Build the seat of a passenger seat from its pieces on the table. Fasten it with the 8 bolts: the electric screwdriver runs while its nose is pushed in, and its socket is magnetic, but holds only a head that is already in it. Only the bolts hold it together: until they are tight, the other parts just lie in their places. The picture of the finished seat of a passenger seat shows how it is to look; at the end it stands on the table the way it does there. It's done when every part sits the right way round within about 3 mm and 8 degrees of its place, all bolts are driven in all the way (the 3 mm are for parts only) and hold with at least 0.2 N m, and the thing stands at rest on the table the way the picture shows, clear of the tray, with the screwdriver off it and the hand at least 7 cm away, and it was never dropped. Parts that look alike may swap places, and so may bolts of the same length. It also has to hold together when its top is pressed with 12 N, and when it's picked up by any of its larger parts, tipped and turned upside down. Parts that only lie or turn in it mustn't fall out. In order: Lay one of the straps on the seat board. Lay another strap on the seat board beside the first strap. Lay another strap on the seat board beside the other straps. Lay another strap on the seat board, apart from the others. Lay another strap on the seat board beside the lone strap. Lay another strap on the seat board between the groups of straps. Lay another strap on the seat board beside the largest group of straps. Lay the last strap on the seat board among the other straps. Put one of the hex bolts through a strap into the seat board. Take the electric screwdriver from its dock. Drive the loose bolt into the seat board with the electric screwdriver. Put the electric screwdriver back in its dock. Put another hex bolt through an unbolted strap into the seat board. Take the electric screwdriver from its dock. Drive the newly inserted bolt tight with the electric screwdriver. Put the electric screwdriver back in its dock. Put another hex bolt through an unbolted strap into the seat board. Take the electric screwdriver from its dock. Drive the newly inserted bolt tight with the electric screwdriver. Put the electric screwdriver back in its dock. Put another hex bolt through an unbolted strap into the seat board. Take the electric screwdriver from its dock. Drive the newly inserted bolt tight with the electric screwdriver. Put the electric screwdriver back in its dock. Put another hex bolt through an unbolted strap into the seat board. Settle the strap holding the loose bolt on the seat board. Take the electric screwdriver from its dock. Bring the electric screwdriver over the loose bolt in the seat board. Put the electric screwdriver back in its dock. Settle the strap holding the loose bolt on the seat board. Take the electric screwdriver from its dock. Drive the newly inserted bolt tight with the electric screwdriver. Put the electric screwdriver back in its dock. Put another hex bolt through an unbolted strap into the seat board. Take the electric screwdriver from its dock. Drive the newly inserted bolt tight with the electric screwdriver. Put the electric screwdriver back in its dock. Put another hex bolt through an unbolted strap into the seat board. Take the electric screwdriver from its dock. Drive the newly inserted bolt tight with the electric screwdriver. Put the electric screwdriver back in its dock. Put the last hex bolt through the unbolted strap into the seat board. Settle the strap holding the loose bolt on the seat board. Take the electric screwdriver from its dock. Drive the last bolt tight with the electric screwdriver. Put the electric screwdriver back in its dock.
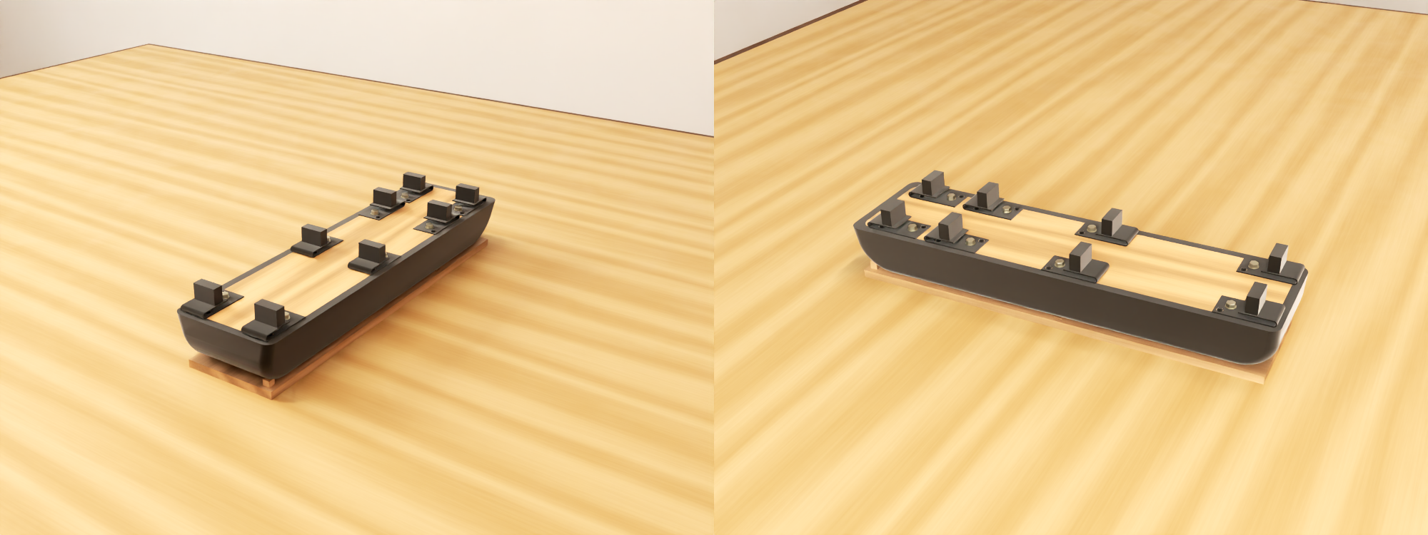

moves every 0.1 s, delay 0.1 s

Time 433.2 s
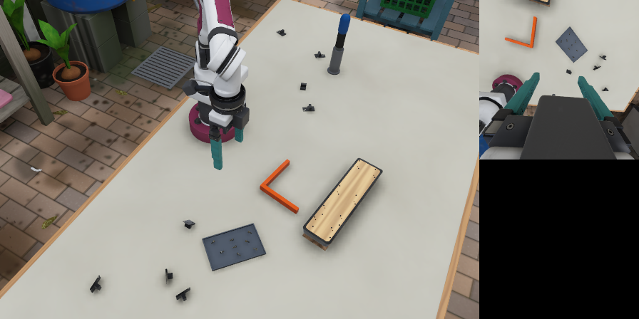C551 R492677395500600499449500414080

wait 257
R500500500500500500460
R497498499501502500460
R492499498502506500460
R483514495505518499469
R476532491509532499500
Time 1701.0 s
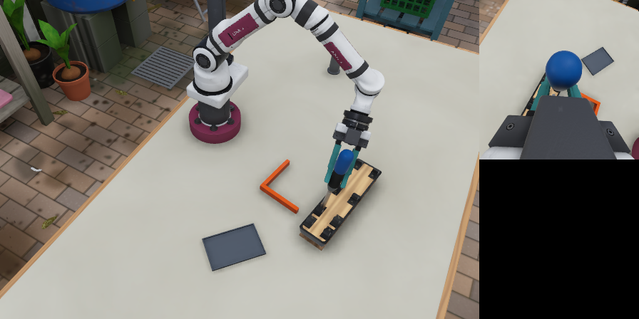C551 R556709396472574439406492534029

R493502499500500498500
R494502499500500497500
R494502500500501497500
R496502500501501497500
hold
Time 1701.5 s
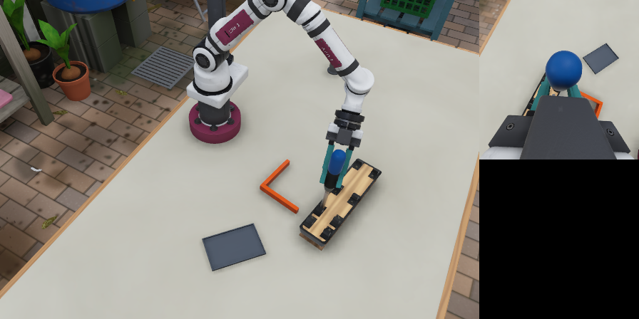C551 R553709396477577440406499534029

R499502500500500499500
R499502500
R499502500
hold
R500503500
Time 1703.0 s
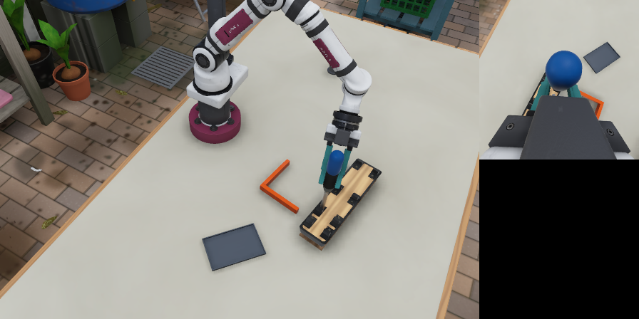C551 R553710396478577440406500534029

hold
hold
hold
hold
hold
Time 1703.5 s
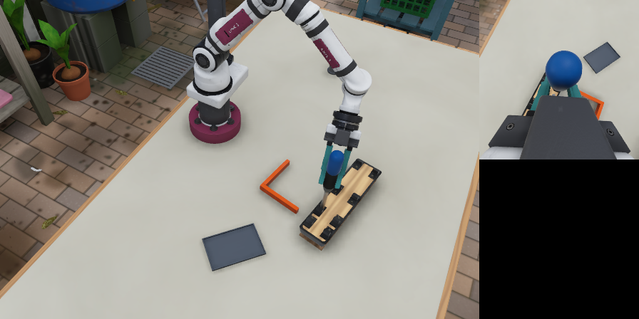C551 R553710396478577440406500534029

hold
R499503500
hold
hold
hold
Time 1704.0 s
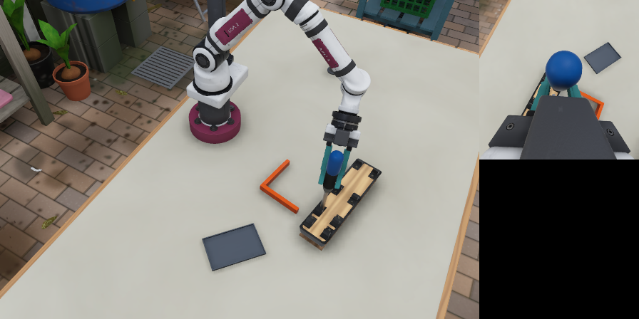C551 R553710396478577440406500534029

hold
hold
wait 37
R500501500
R501498501
R502498502
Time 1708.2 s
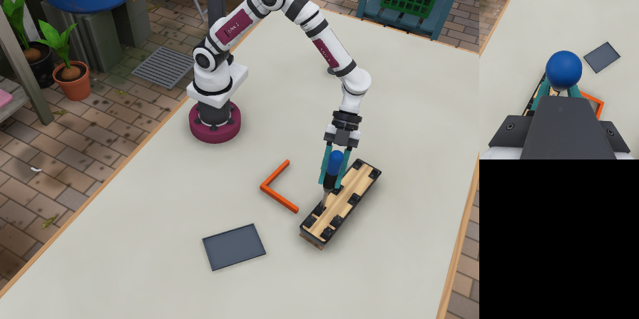C551 R553710397478576440406500534029

R502499502501500500500
R504500503501500501500
R507500504500500502500
R509500505498500503500
R512501506498500504500
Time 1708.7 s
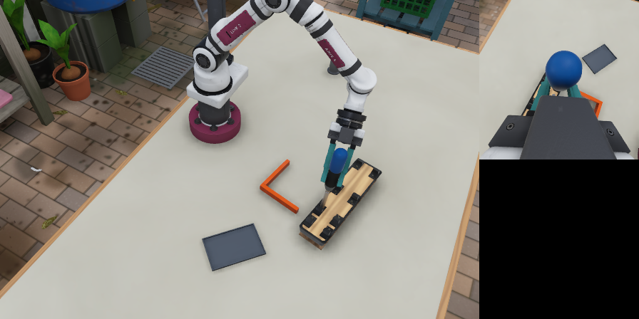C551 R556710398471572437407493535029

R513502507497499505500
R514502508496499506500
R514503508496499506500
R514504507496499506500
R513505506496499507500
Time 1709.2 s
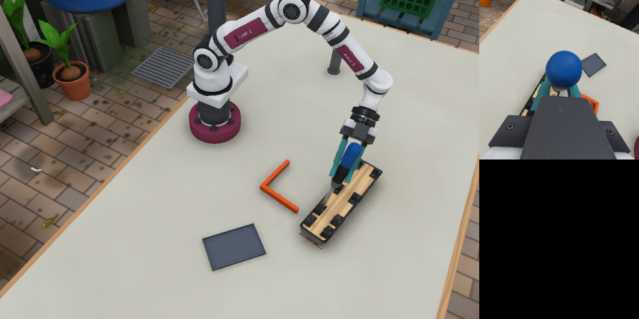C551 R561710401460559430409480536029

R513505505496499507500
R512504505496499506500
R511504505497499505500
R509503504497499504500
R507503503497499504500
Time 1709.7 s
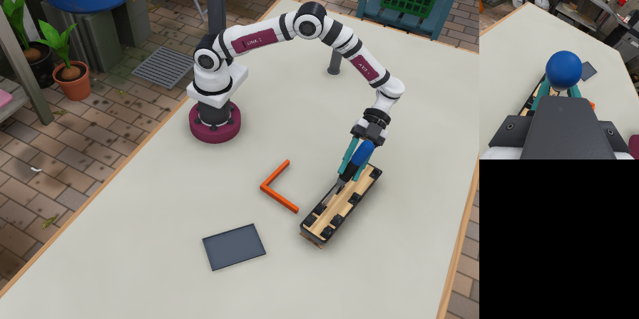C551 R567712404451546426413469538029

R504501502498500503500
R502499501499500501500
R502497501
R502495501
R501495501
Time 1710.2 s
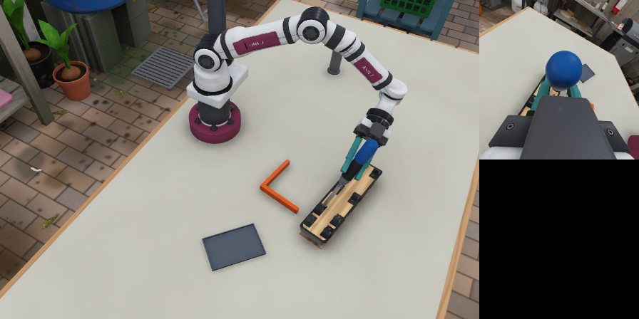C551 R568711405450543425414467539029

hold
hold
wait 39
R501498500
R501493501
R502487505500499500500
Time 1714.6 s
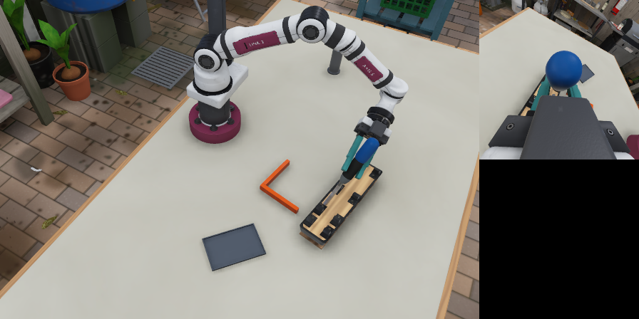C551 R569710405450543425414467539029

R504482520502496500500
R505480534504493500500
R505482542507488500500
R506485546509483500500
R508487548510481500500
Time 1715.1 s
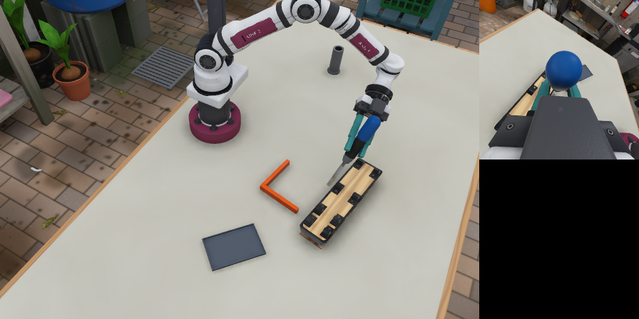C551 R571701421463549421409466522029

R509489548511479500500
R508490547511477501500
R507490547511476501500
R507491548511475501500
R498503485497507500500
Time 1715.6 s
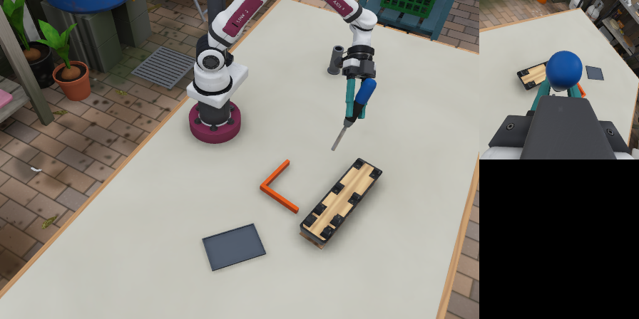C551 R576695449501565424411466470029

hold
hold
hold
R500499501
hold
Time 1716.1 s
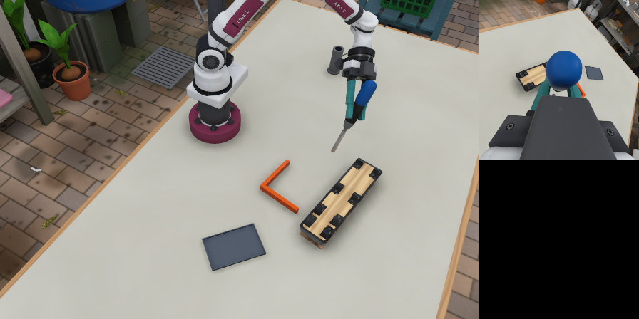C551 R575696440488560421408464487029

R500499500
hold
R501498505501498500500
R502496520503491500500
R504494534506485501500
R504492538507483502500
R505492538508482501500
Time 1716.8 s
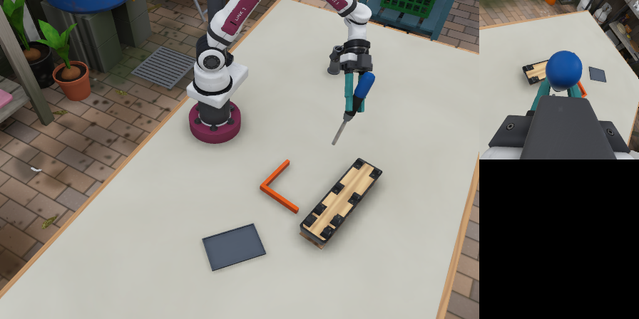C551 R576694450500565424411465470029

R507493542509478501500
R509493547509475502500
R509493550509473502500
R509493551509472502500
R507493551508472502500
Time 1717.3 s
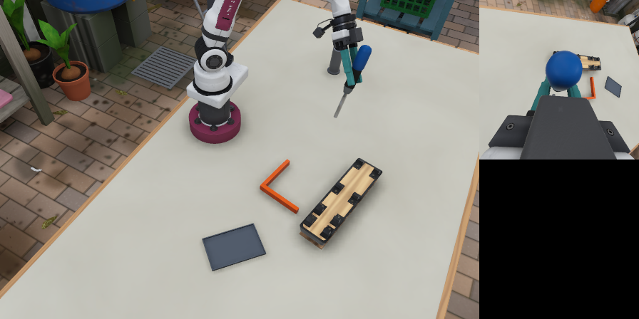C551 R581690477532576444439471426029

R506493551508473501500
R506494550508472501500
R506495549507472501500
R506495550507472500500
R506497551507471500500
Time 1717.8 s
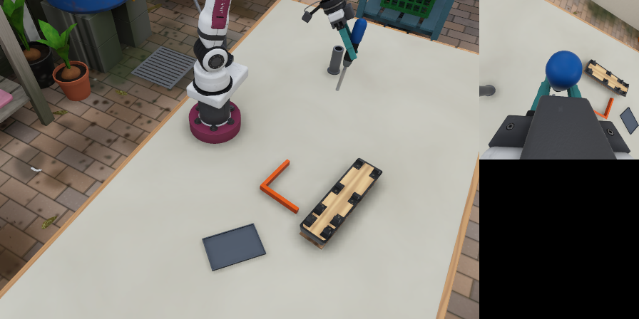C551 R585688502551582472480480404028

R507499550507471500500
R507497550507471500500
R506496548507472499500
R505496547507472499500
R504498544507474499500
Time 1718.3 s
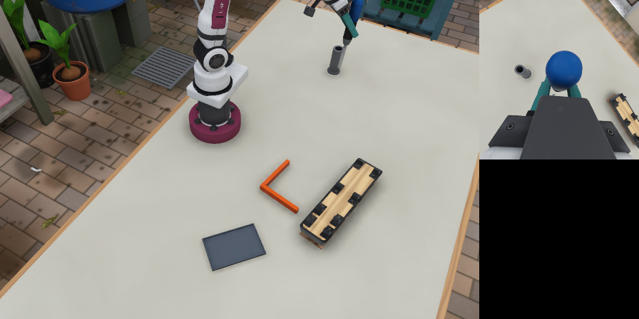C551 R589687531555583514536492407029

R505499543507476498500
R505500543506477497500
R499500494499503500500
hold
hold
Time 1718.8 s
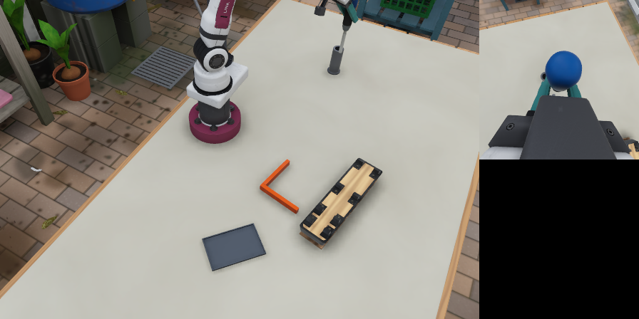C551 R590687539552581527551495414029

hold
hold
R500498500
hold
hold
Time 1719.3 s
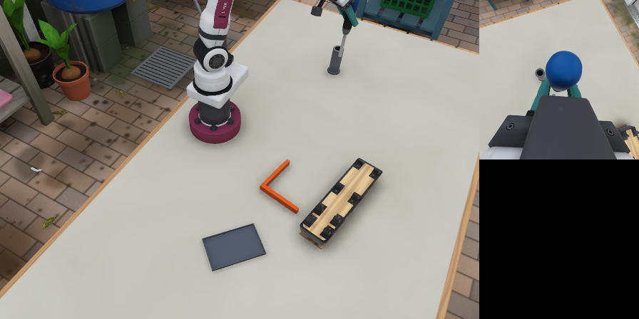C551 R590687539552581525550495413029

R500500501
R500500511502495500500
R501500522503489499500
R502500527504486498500
R503500529505485498500
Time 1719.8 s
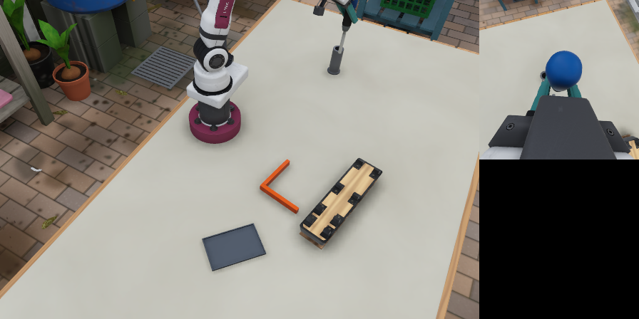C551 R590687547549580535561497421029

R504507534504486499500
R504516537503488499500
R503530525502493499500
R502540508
R501542501
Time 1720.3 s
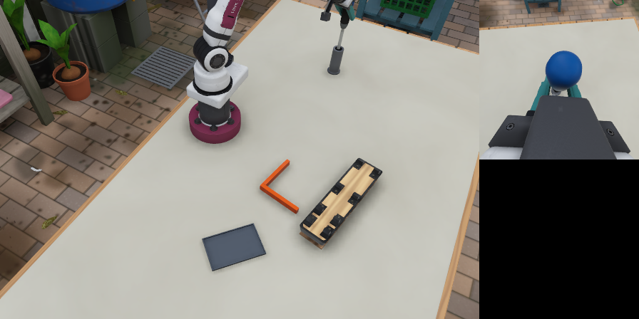C551 R593700561544577546573500432029

R499539500
R498533499500500500500
R498526498
R498519498
R499513499
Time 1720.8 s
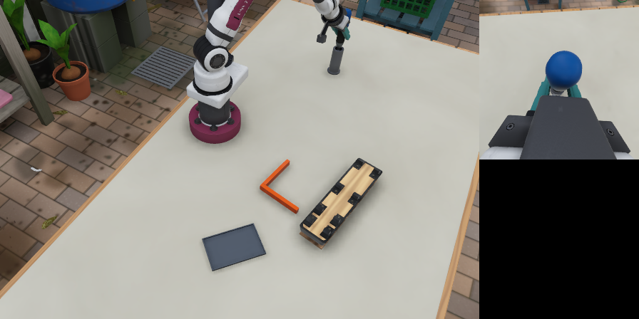C551 R592717561544577547573500432029

R500509499
R500505499
R499502499
hold
hold
